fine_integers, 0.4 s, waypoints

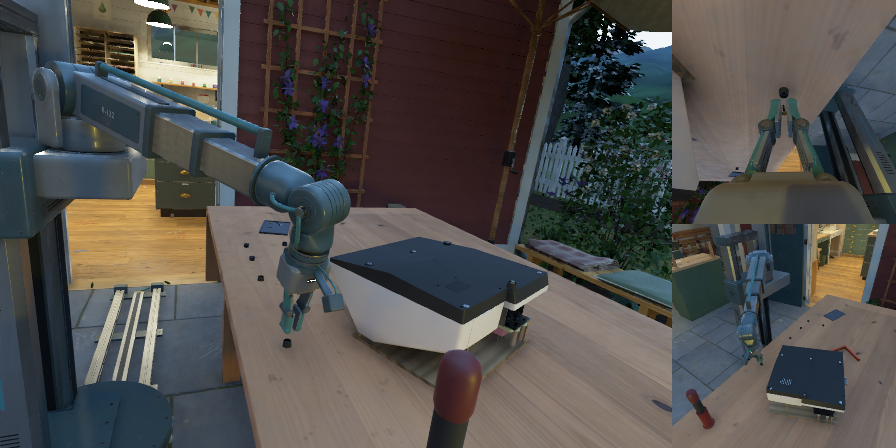R 430 -483 813, -6 25 -97, -96 -26 -1, 6. Base. Camera 263 -1073 1163, 35 90 -26, 94 -34 10
42972,-48274,81258,-23577,17990,2937,619,0,0,0

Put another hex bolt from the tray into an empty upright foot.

42887,-48262,79097,-23579,17988,2939,0,-1,23,0
